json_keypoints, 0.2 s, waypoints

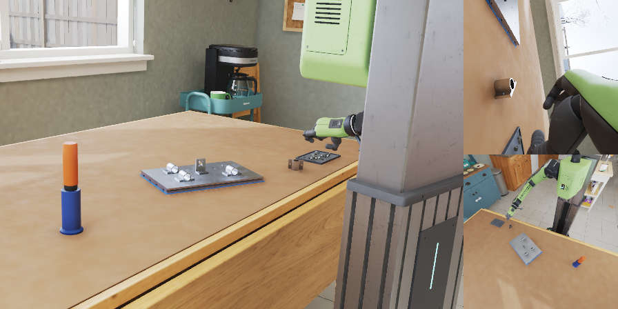R 463 -459 78, 62 -42 -66, 72 64 27, 22, tips 16 22 107, 17 73 108, 6 44 74, -10 40 66. Base. Camera -576 882 466, 71 -66 -25, -67 -74 5
{"arm": {"points": [388.8, -409.6, 158.0, 448.4, -472.8, 72.7, 478.3, -446.2, 84.0], "thumb": [16.3, 21.6, 106.6], "index": [16.6, 72.7, 107.5], "middle": [6.0, 43.7, 74.0], "ring": [-10.0, 40.4, 65.9]}, "base": [0.0, 0.0, 0.000]}

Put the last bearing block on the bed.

{"arm": {"points": [402.1, -376.6, 144.1, 459.2, -452.7, 68.1, 490.0, -426.0, 75.7], "thumb": [16.5, 21.1, 106.5], "index": [17.1, 72.3, 107.7], "middle": [5.7, 43.8, 73.7], "ring": [-10.0, 40.5, 65.7]}}
